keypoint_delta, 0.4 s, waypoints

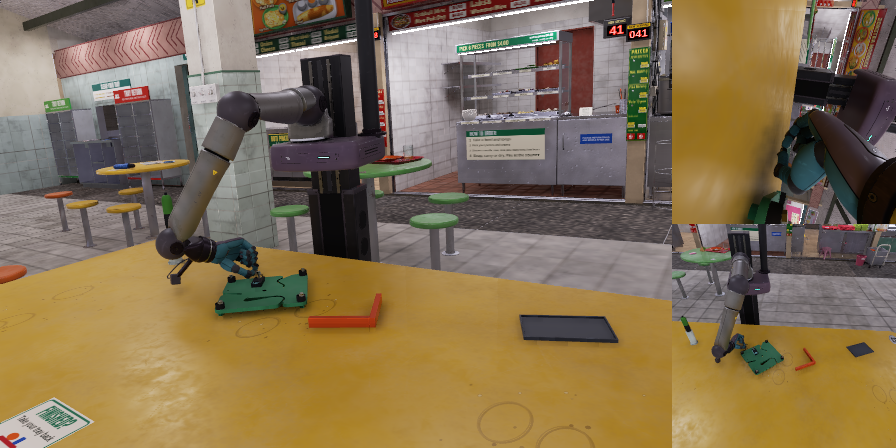R -239 410 1315, 82 57 -7, 15 -9 99, 0, tips 17 35 106, 19 56 108, 7 43 70, -10 41 62, -21 39 56. Base. Camera 421, -2 22 98, 100 8 0

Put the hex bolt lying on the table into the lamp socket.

R511424501479518474484520473t500501500i500499499m500500500r500500500l500500500 B500500500
